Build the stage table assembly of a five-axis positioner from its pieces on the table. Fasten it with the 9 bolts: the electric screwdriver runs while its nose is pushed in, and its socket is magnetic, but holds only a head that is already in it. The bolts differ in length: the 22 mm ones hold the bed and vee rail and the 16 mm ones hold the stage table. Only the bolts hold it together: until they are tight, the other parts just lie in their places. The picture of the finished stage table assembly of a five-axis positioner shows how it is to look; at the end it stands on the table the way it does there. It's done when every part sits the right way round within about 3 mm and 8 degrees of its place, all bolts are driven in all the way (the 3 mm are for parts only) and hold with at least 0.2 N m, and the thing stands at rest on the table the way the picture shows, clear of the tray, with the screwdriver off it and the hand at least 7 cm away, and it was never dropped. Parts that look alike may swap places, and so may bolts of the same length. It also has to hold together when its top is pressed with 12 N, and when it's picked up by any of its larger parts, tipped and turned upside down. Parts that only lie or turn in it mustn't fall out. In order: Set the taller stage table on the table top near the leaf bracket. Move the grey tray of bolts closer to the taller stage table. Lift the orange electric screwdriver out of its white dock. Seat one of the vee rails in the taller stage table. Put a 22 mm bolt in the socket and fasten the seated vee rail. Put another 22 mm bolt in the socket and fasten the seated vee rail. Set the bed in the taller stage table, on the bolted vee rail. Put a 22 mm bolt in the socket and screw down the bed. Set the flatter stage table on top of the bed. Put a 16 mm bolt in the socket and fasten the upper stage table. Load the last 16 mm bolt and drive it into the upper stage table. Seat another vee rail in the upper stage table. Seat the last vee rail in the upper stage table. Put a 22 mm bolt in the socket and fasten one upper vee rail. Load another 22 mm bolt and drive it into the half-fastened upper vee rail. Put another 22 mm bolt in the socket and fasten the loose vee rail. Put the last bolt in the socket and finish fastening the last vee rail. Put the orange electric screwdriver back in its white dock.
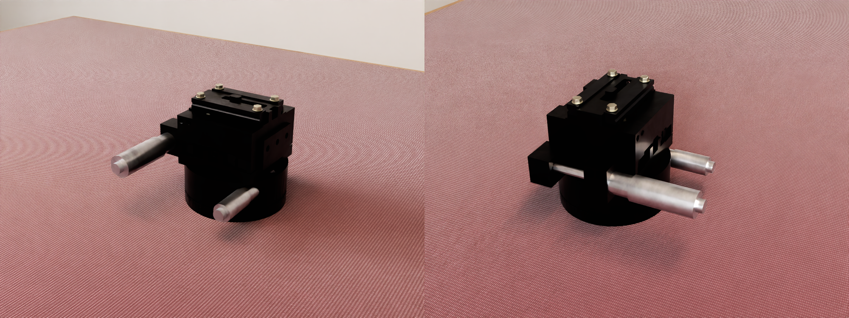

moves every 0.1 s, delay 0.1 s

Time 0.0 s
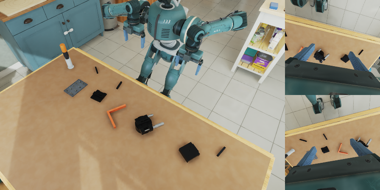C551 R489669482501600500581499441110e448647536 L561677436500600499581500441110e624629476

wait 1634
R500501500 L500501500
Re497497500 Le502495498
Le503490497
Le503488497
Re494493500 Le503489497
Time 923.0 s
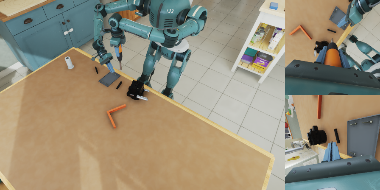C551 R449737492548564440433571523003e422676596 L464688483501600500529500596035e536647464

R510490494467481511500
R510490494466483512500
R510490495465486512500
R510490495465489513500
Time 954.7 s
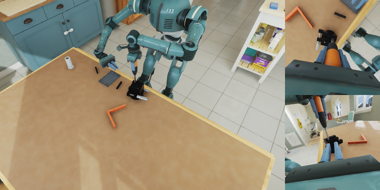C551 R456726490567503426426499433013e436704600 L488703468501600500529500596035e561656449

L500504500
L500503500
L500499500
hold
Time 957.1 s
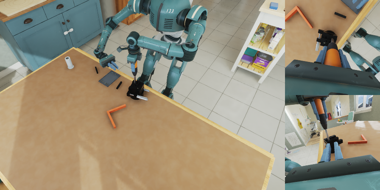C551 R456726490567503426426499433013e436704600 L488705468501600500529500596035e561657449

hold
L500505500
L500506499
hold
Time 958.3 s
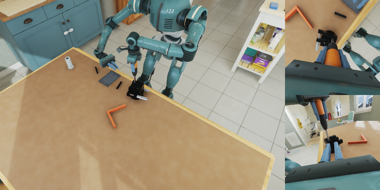C551 R456726490567503426426499433013e436704600 L488706468501600500529500596035e561658449

hold
hold
hold
L500506500
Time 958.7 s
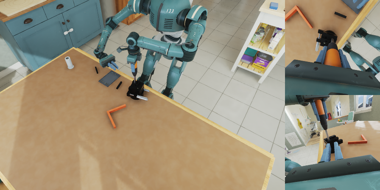C551 R456726490567503426426499433013e436704600 L488706468501600500529500596035e561658449

hold
hold
hold
hold
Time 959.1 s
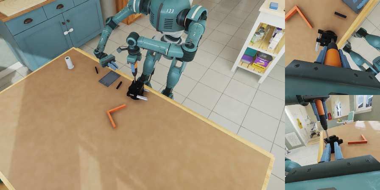C551 R456726490567503426426499433013e436704600 L488706468501600500529500596035e561658449

hold
L500506499
hold
hold
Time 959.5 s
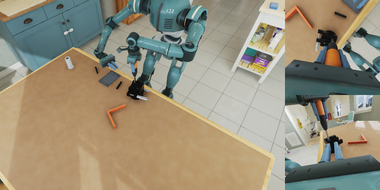C551 R456726490567503426426499433013e436704600 L488706468501600500529500596035e561658449

hold
hold
hold
hold
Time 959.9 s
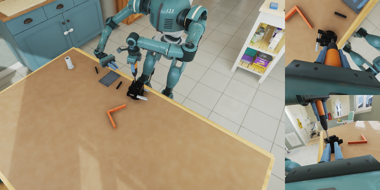C551 R456726490567503426426499433013e436704600 L488706468501600500529500596035e561658449

L500506500
hold
hold
hold
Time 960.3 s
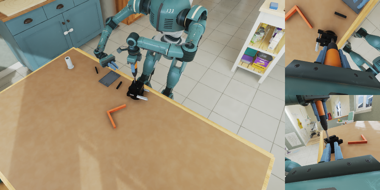C551 R456726490567503426426499433013e436704600 L488707468501600500528500596035e561658449

hold
hold
hold
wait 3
Le501513500
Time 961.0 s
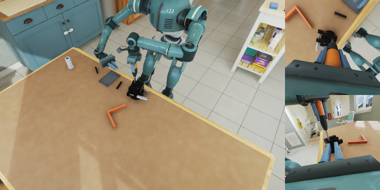C551 R456726490567503426426499433013e436704600 L488707468501600500529500596035e561658449

Re500500500
hold
hold
hold
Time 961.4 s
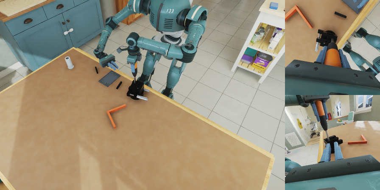C551 R456726490567503426426499433013e436704600 L488707468501600500529500596035e560660449

hold
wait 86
R500502499502500502506 L500502499
R500506498505499507500 L500494499
R501511496509498514516 L504486498
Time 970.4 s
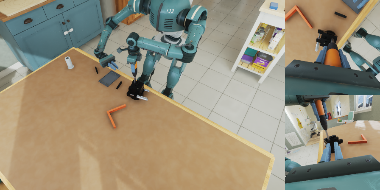C551 R456726490567506426426499432019e435702600 L488706468501600500529500596035e560659449

R501517495514497522500 L514481496
R502520494518496527518 L528479493
R503521493520495530500 L544486489
R503522493521494531519 L549491488
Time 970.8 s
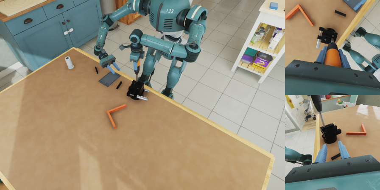C551 R457734487563544436432490427045e427691594 L496699465501600500529500596035e571657446

R502524493522494531500 L552493487
R502525493523493531520 L553492488
R502525492524492530500 L554490489
R501523492523492528515 L554490489
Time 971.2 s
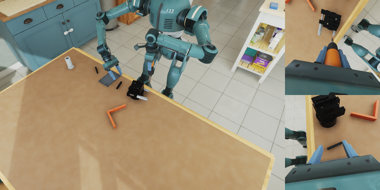C551 R458745484538585463446487417073e425681573 L519696460501600499529500596035e594656444

R501519494520492524500 L553491488501501500500
R501515495516494519505 L550492488
R501511497511496514500 L544493491
R501507498508497509500 L536494493
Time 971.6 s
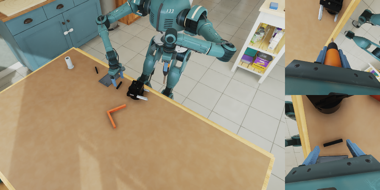C551 R459752482512599489458495410088e431679557 L539693456501600500530500595035e612656448

R500504499505498506500 L527495496
R501503499503498504500 L518497497
R501502500502499502500 L512497498
R500501500501500501505 L508497498
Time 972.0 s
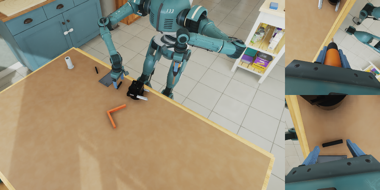C551 R459754481501600498461498408088e435678550 L551691454501600500530500595035e624656453

L504497499
L502498499
hold
hold
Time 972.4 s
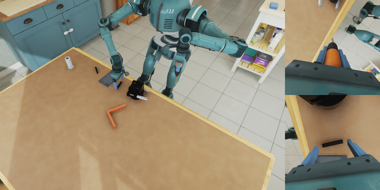C551 R459755481500600499461499408093e435678549 L554691453501600500530499595035e627655455

hold
R500501500500500500503
hold
R500500500500500500494
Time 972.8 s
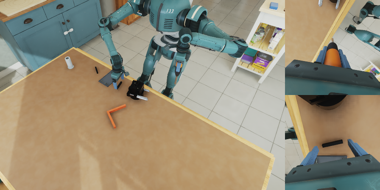C551 R459755481500600499461499408096e435678549 L554691453501600500530499595035e627656455

hold
hold
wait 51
R499504501
R497508503
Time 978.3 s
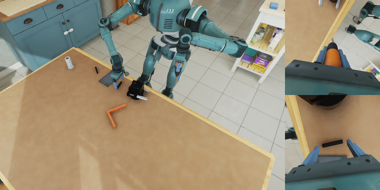C551 R459755481500600499461499408090e435678549 L554691453501600500530499595035e627656455

R497510503
R498510502
R500508501
R500506500
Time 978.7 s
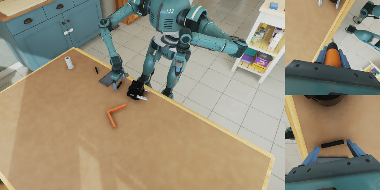C551 R458759482500600499461499408090e435680550 L554691453501600500530499595035e627656455

R500504500
hold
R500501500
R500501500500500500460
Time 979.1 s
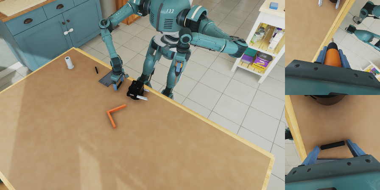C551 R458760482500600499461499408090e436681550 L554691453501600500530499595035e627656455

R500500500500500500460
R500500500500500500460
R500500500500500500460
R500500500500500500490
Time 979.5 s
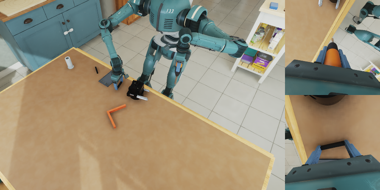C551 R458761482500600499461499408074e436681550 L554691453501600500530499595035e627656455

R500500500500500500490
R500500500500500500490
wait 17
R501497501500499500500
R501490502500498500500
R501485506500494500500
R504485513500487500500
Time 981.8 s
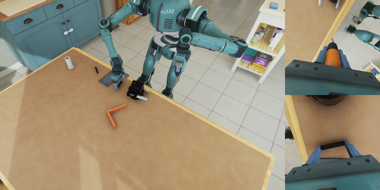C551 R458758483500600499464499407074e434679551 L554691453501600500530499595035e627656455

R505490518501483500500
R504496515501484500500
R503501510500489499500
R502504505500495499500
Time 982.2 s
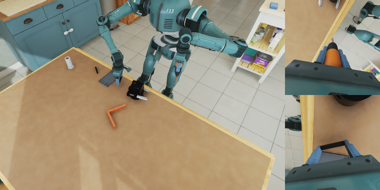C551 R460755489500600499486499401074e431677555 L554691453501600500530499595035e627656455

R500505502
R500504500
R500503500
hold
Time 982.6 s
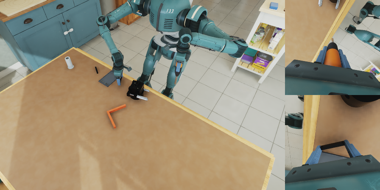C551 R460756490501600499488499401074e431678555 L554691453501600500530499595035e627656455

hold
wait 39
R500504500
R500508501
R500509501
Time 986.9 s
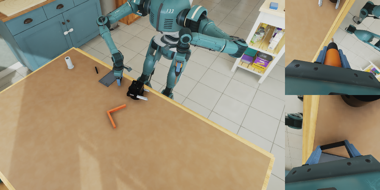C551 R460758490501600499488499401074e432679555 L554691453501600500530499595035e627656455

R499507500
R499505500
R500503500500500501516
R501502500
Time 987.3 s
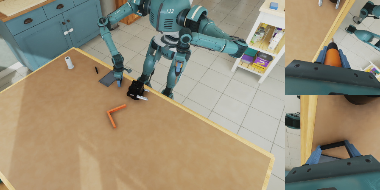C551 R460761490501600499488499401074e432680555 L554691453501600500530499595035e627656455

hold
hold
R500500501
hold
hold
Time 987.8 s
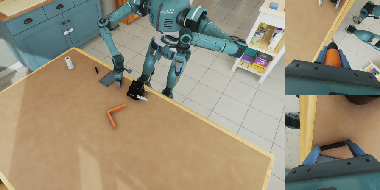C551 R460761490500600499488499401090e432680555 L554691453501600500530499595035e627656455

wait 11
R500499500
R500493500
R500486500500500502500
R501486500501500509500
R502490500502500514500
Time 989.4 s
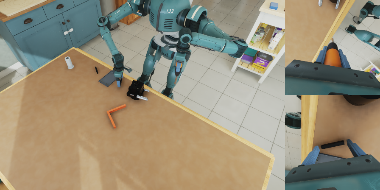C551 R460758490499600499488499401090e432679555 L554691453501600500530499595035e627656455

R502493499502500514500
R501496500502500511500
R501497500501500507500
R501498500500500505500
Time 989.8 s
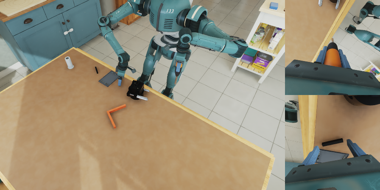C551 R460755490480598502488499401090e435676549 L554691453501600500530499595035e627656455

R500499501
R499500500501500502500
R499500500
hold
